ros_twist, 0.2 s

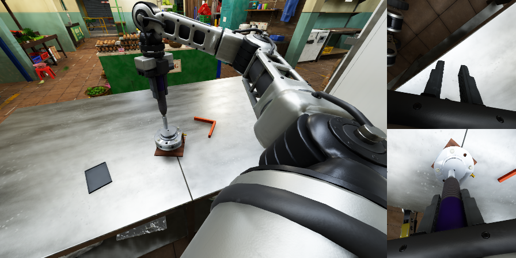R 480 -342 279, -1 0 -100, -1 -100 0, 31. L 460 210 172, 0 0 -100, 98 18 0, 24. Base. Head -50 40. Camera 95 -65 499, 49 -59 -64, -77 -64 0

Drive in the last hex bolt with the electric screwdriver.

right_twist: {linear: {x: -0.021, y: -0.147, z: -0.008}, angular: {x: 0.00, y: 0.00, z: 0.00}}
right_gripper: {position: 0.021}
left_twist: {linear: {x: 0.000, y: 0.000, z: 0.000}, angular: {x: 0.00, y: 0.00, z: 0.00}}
left_gripper: {position: 0.024}
cmd_vel: {linear: {x: 0.000, y: 0.000}, angular: {z: 0.00}}
head: {pan: 0.00, tilt: 0.00}
